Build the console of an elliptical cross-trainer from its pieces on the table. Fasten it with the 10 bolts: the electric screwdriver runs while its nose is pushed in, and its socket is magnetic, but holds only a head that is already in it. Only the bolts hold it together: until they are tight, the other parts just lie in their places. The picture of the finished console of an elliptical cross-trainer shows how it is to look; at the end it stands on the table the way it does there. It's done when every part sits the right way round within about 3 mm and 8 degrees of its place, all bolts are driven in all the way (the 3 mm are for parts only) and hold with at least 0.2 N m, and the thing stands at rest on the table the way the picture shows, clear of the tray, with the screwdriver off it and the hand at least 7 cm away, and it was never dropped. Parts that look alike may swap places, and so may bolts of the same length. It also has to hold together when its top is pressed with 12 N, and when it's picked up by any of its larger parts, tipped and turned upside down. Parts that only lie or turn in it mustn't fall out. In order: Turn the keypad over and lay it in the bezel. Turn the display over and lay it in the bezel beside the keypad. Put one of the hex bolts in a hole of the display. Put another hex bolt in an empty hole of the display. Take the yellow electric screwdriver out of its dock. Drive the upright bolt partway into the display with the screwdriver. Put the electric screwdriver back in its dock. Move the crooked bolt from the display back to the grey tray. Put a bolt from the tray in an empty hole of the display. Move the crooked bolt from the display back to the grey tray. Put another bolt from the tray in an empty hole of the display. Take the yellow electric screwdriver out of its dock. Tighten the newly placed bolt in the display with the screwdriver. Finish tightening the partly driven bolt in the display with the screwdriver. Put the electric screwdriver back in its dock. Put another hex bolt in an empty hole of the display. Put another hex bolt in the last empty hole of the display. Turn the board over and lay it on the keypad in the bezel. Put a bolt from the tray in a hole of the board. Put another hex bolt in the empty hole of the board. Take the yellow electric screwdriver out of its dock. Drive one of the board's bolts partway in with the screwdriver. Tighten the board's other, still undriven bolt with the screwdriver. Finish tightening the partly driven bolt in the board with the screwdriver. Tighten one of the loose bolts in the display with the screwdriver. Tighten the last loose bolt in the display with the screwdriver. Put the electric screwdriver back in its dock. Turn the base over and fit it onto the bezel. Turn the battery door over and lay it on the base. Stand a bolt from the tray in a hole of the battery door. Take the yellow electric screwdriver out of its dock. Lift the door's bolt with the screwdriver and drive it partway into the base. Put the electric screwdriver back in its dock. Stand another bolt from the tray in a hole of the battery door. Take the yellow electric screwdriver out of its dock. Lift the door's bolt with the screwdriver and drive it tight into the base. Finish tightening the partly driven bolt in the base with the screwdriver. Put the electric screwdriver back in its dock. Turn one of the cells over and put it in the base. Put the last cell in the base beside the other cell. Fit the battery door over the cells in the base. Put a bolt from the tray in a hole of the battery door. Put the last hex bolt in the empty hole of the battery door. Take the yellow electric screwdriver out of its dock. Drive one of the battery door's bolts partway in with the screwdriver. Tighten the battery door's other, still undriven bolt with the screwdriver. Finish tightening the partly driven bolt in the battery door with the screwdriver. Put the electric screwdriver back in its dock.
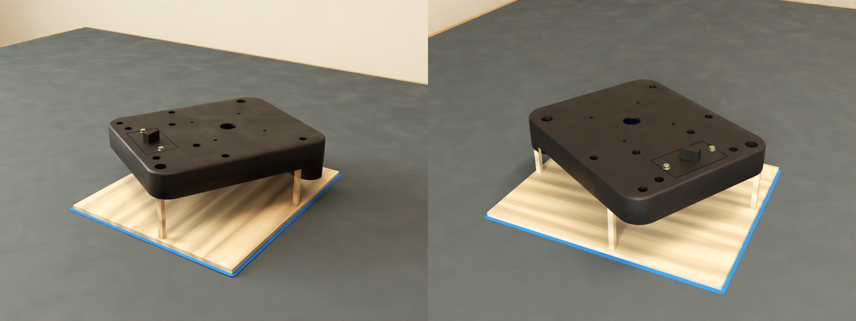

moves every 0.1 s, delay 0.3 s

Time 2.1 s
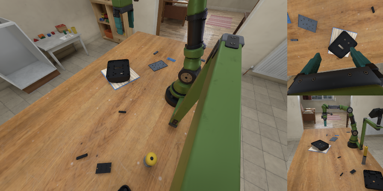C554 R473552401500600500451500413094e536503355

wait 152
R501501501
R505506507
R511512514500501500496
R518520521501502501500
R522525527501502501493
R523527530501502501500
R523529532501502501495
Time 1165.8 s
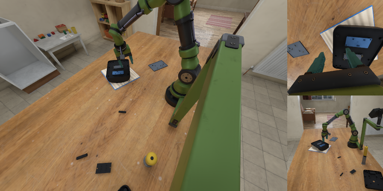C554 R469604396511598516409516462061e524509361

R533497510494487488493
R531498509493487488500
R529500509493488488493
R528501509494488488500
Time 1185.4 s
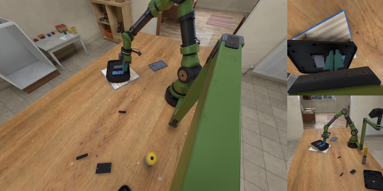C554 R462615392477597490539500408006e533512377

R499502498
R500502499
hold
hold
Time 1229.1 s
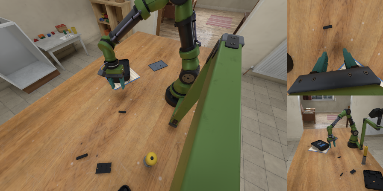C554 R464605336506596474400508507049e526506352

R522491453486495499500e508497498
R522491454486495500500
R522491455486495500500
R522491456486494499500
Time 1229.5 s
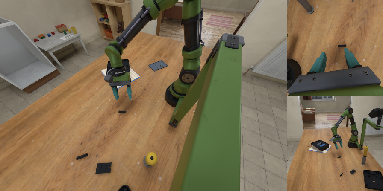C554 R474602315509589455400508496058e531504350

R522491456486494499500
R523491456485495500505
R523491455485495500500
R522491456487495500500
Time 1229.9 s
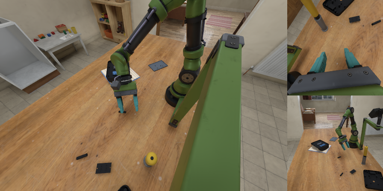C554 R483598297513579440401507488058e533503349

R521492459488495500500
R519493466489496500497
R514494474492497500500
R510496482495498500500
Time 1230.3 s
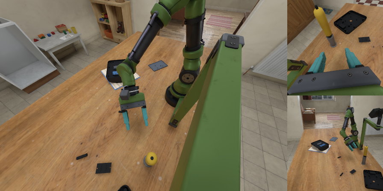C554 R493595278518565426402504479063e532504347

R507498488496499500507
R504499492
R502499494499499500500
R501500496499499500500
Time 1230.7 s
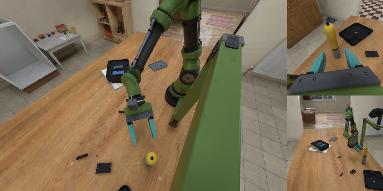C554 R499592266522556420404501474060e528505347

hold
hold
hold
hold
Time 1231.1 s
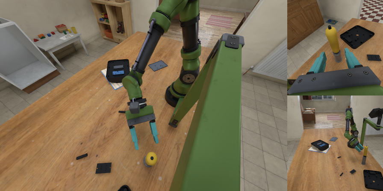C554 R501592263523553419404500473060e527505347

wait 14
R500501497
R502504491
R504507486
R504510484e482508501
R504510484
R504509486499501500500
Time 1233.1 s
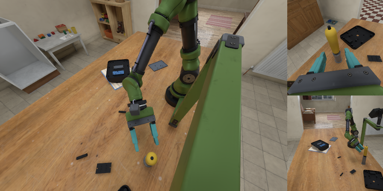C554 R501593261523553419404500473060e525506347

R503507489
R503505492500500500500
R501504494
R501503496
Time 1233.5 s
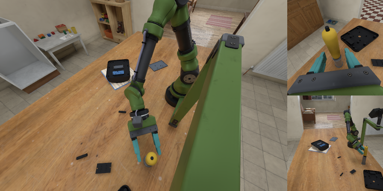C554 R503597254523553418404500473060e517509346

R501502498
hold
hold
R500500500500500500460
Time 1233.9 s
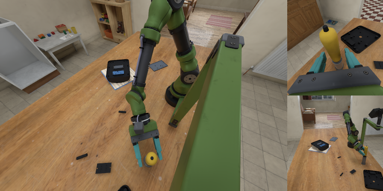C554 R504599251523553418404500473060e514511345

R500500500500500500460
R500500500500500500460
hold
R500500500500500500460
R500500500500500500490
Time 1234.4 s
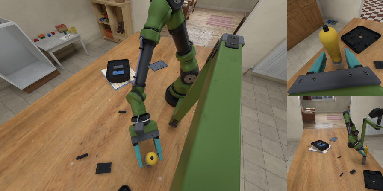C554 R504599251523553418404500473053e514511345

R500500500500500500490
R500500500500500500490
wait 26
R500498500
R500489501
R500478501
R500464501
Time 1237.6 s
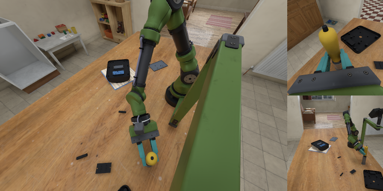C554 R504599251523553418404500473034e514511345

R501457501
R500462501
R499471501
R497479505499501499500
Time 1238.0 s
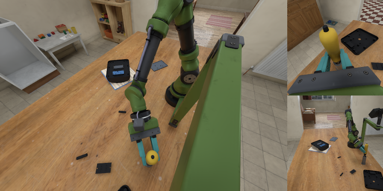C554 R504590251523553418404500473033e524506344

R495485512499502499500
R491491524500505500500
R488496535500507500500
R487499543500508500500
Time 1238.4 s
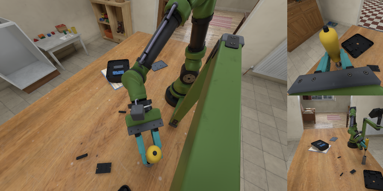C554 R504577253522553418404500474033e539501341

R485499550500508500500
R484499552500509500500
R484500551500509500500
R483501550500509500500
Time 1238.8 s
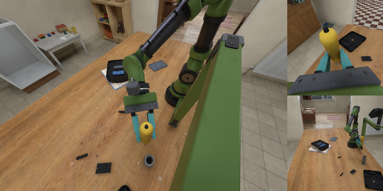C554 R499574267514553416401500483033e551500338

R482501549500509499500
R481500549500509499500
R481499549500509500500
R482499549500509500500
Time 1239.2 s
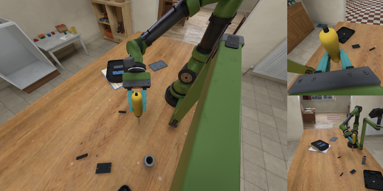C554 R492574290503553415400500497033e554500337

R482500549500509500500
R483502549500510500500
R484503549500510500500
R484503549500509500500
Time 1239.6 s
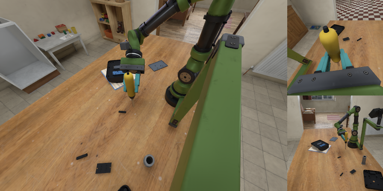C554 R484574311491553416401501511033e551500341

R483502550500509500500
R483500551500509500500
R484499552501509500500
R484499551500510501500
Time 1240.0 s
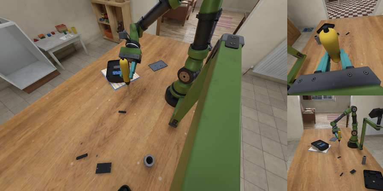C554 R477575333479553418403501525033e545501350

R483499551500510501500
R482499551500510500500
R482500550500509500500
R483500547500509500500
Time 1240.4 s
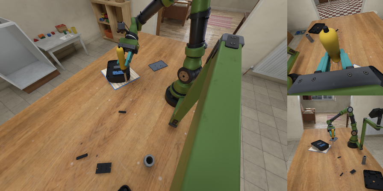C554 R469575355468553422408501538033e540503360

R485500542500508500500e494512523
R489505531500506500500
R494509519500504501500
R497510509
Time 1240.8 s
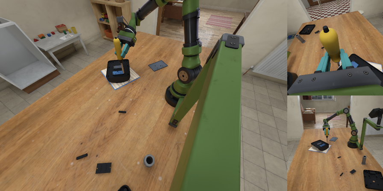C554 R462575377458553427414501551033e535508371

R499509504500501500500
R500506501
R500504500
R500502500
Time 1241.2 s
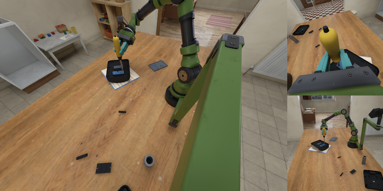C554 R459578387453553430417500556033e533512377

hold
hold
hold
hold
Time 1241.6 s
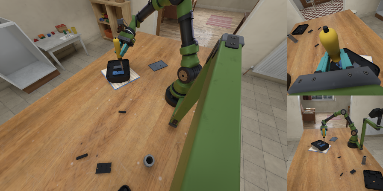C554 R458581387453553430417501556033e532512378

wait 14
R500500502
R500500505
R500501507
R499502507
R499502505
R500502503
R500502501
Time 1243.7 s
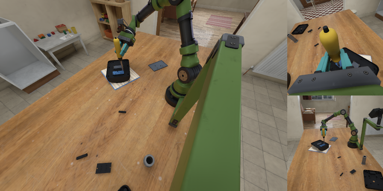C554 R458581389453553430417501556033e532513379

R501503500
R501503499
R501504500
R501504501
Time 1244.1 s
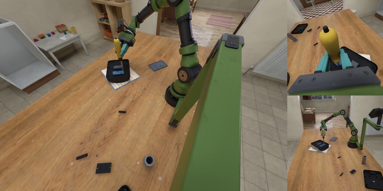C554 R458582391453553430417501556033e532514381

R501504501
R501505500
hold
R500503499
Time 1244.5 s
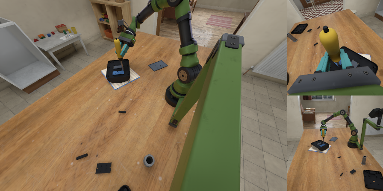C554 R458583391452553430417501556033e532514381

R500501500
hold
R500501500
hold
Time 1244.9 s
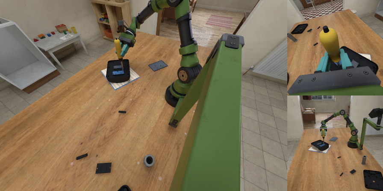C554 R459583391452553430417501556033e531515381

hold
hold
hold
hold
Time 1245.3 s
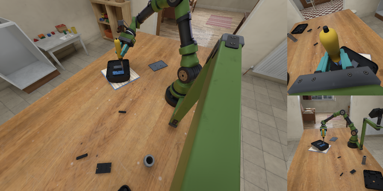C554 R458583391453553430417501556033e531515381

hold
hold
hold
hold
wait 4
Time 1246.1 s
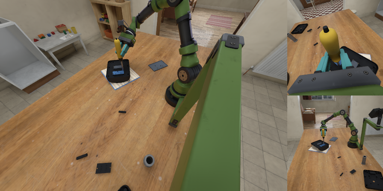C554 R458583391453553430417501556033e531515381

hold
hold
hold
hold
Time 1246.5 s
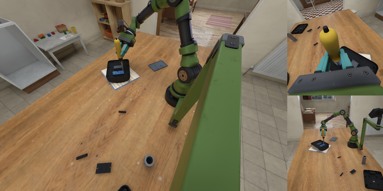C554 R458583391453553430417501556033e531515381

hold
hold
R501502500
R501504500
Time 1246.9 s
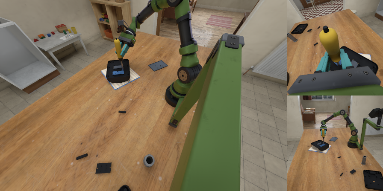C554 R458583391453553430417501556033e531515381

R501505501
R501505500
R501505500
hold
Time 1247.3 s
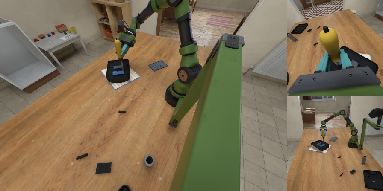C554 R459583391452553430417501556033e532515381

hold
hold
hold
hold
